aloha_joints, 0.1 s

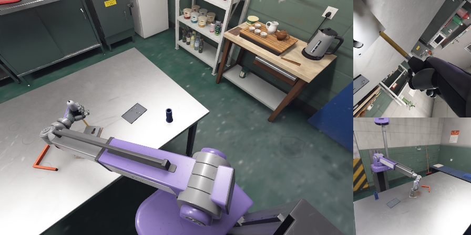R joints -30 73 264 -82 -81 12, 770 161 155, -3 -99 -11, 99 -1 -17, 0, tips 36 65 102, 19 31 73, 5 29 74, -8 26 69, -20 27 70. Torso joints 685. Base. Head -38 55. Camera 13 128 894, 45 -35 -82, -61 -79 0
[-0.529, 1.279, 0.264, -1.425, -1.418, 0.201, 0.00, 0.036, 0.065, 0.102, 0.019, 0.031, 0.073, 0.005, 0.029, 0.074, -0.008, 0.026, 0.069, -0.020, 0.027, 0.070, 0.685, 0.000, 0.000, 0.000, -0.662, 0.960]

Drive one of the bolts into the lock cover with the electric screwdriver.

[-0.529, 1.272, 0.265, -1.435, -1.420, 0.200, 0.00, 0.034, 0.070, 0.099, 0.020, 0.030, 0.064, 0.005, 0.028, 0.074, -0.008, 0.029, 0.052, -0.018, 0.027, 0.049, 0.685, 0.000, 0.000, 0.000, -0.661, 0.960]
